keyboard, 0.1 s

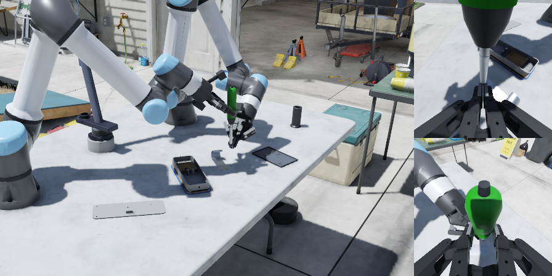R 85 544 1506, 76 61 22, 29 -2 -96, 31. L 111 674 1531, -36 57 -74, -90 0 44, 2. Camera 758, 1 40 92, 100 -2 0

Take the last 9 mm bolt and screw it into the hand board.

R> s1 q3 x10 L> x2
